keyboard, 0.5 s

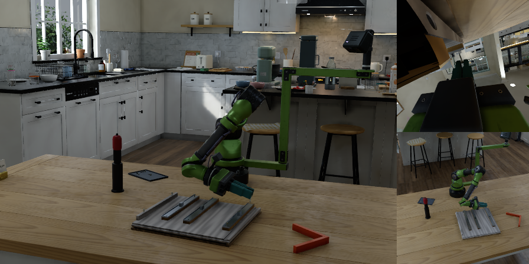R 174 498 1631, 89 28 -36, 41 -14 90, 6. Camera 1327, 0 18 98, 100 -2 0

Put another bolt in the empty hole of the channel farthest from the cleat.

> f7 s1 x6
